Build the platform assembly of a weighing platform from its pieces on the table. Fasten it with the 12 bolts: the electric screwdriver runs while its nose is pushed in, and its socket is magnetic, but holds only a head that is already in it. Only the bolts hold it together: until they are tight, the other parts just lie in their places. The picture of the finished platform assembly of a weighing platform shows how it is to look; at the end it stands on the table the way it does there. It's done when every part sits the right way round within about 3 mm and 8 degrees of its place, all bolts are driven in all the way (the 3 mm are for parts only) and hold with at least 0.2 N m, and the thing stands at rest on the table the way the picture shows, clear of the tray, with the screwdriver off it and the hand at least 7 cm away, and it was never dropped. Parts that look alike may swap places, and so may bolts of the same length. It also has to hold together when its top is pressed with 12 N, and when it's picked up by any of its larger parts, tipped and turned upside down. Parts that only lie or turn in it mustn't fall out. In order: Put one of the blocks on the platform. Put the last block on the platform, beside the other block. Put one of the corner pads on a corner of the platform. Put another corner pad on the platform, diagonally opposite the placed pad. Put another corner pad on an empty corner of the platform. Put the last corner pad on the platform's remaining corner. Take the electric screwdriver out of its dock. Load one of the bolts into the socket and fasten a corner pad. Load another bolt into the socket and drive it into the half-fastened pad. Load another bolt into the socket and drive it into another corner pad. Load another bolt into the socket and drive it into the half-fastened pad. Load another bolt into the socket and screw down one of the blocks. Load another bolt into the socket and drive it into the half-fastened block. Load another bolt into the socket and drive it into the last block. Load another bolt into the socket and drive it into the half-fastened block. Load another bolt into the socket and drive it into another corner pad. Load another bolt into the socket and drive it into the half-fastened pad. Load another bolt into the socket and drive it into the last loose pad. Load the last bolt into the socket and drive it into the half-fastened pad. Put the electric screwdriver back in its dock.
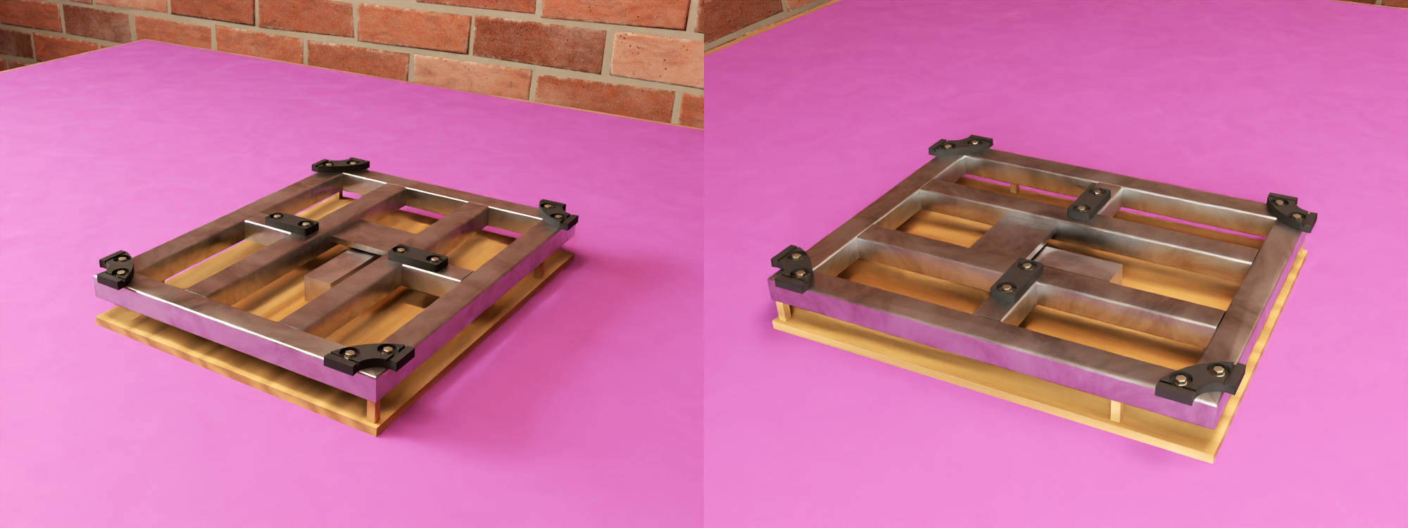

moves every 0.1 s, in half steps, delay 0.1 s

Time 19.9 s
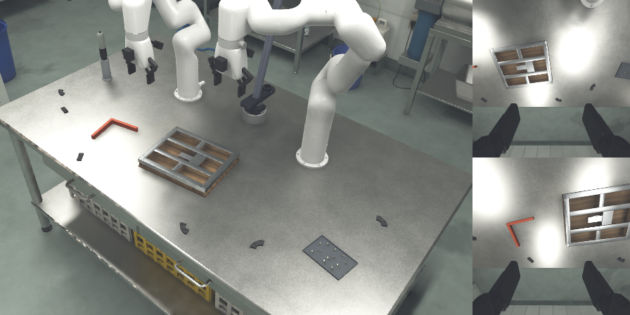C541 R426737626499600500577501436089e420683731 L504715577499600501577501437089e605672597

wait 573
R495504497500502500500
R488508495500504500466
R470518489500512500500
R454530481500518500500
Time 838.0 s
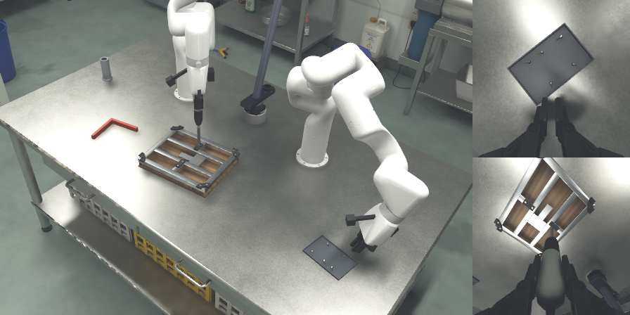C541 R476749605500600498485502599031e460669710 L605798490458590497494501600011e575685562

hold
hold
hold
hold
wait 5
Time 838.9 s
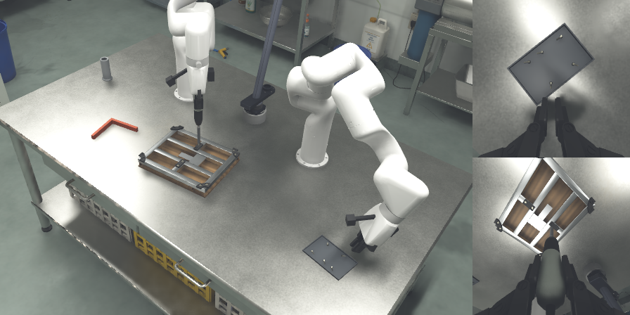C541 R476749605500600498485502599031e460669710 L605798490458590497494501600011e575685562

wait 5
R496502499 L494502500
R489506497 L485504500
R487510497 L471508499
R489510497 L463510499500502500500
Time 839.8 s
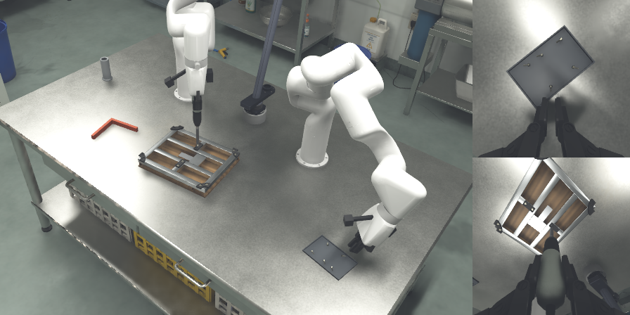C541 R475750605500600498485502599031e460669710 L603798490457590497494501600011e575685562

R493508498 L458512498
R496508499 L461514500
R500506500 L475516500
R500506500 L489516499
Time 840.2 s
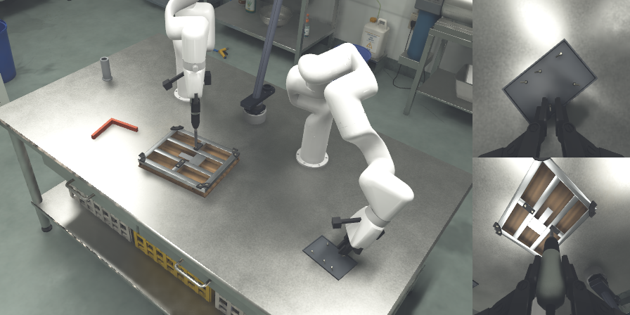C541 R474752605500600498485502599031e460669709 L594801489457590497495501600011e572685563

L498514499
R500502500 L499512498e491510490
L501510498
L499508498
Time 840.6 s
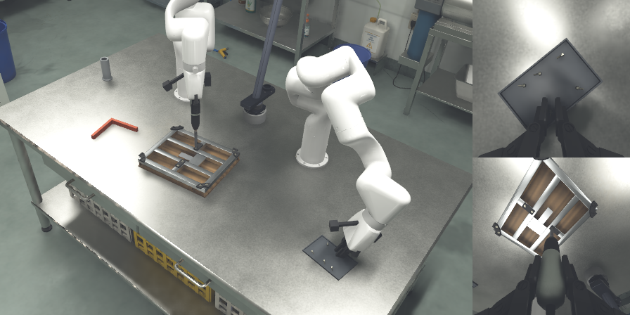C541 R474753605500600498485502599031e460669709 L593804489457590497495501600011e571687561

L501504498
L498504501
hold
hold
hold
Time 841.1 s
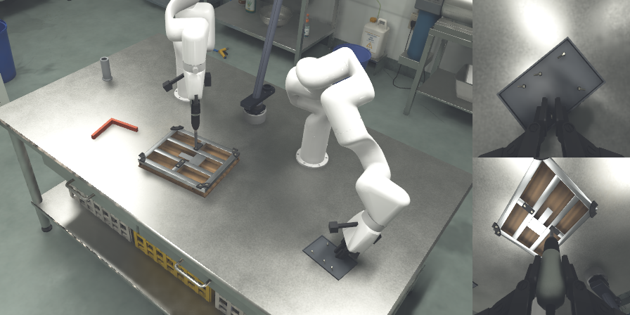C541 R474753605500600498485502599031e460669709 L593805489457590497495501600011e570687560

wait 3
L500504500
L500506500
L500508500
L500508500500500500494
L500508500500500500494
L500508500500500500495
hold
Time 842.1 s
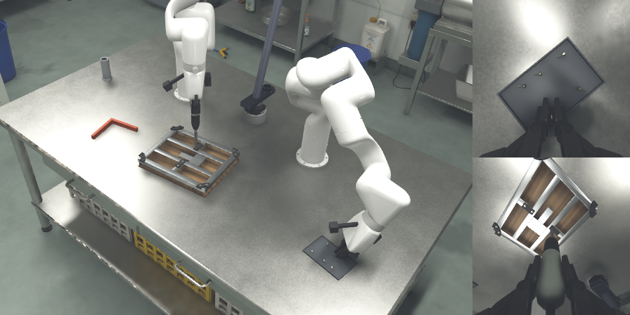C541 R474753605500600498485502599031e460669709 L593805489457590497495501600007e570688560

hold
hold
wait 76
R500502500 L499504502
R500506500 L499498502
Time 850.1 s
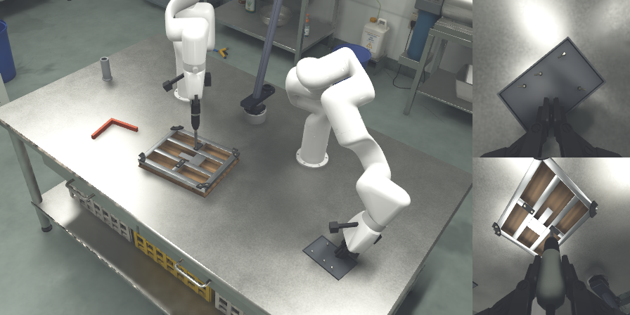C541 R474753605500600498485502599031e460669709 L594805489457590497495501600006e571688560

R500508500 L497486505
R499508498 L493474504
R499512498 L478468512
R500514500 L458470530
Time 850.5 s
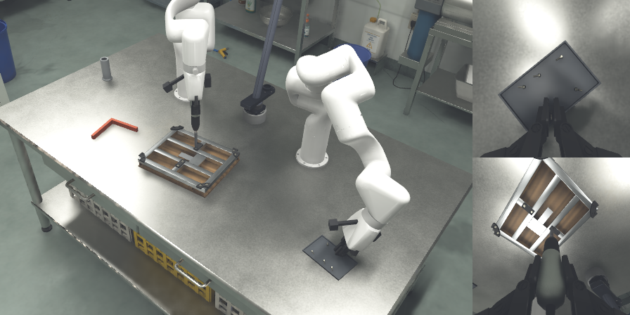C541 R474754604500600499485501599031e460669708 L593802489457590497495501600006e571686563

R500516500 L440474540
R499518502 L432480549
R499516502 L427496552
L426506550
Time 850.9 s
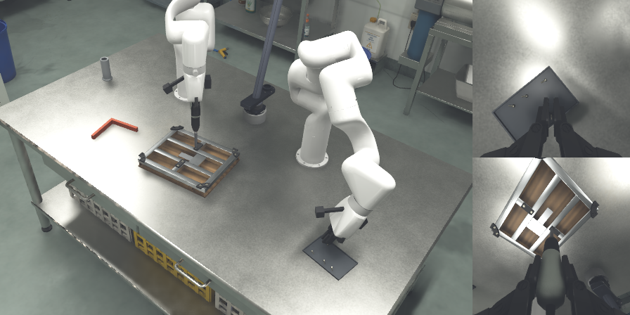C541 R474755604500600499485501599031e460669707 L581797498457590497495501600006e572678576

L422518551
R501516502 L430524547
L445528541e489498513
L462526529
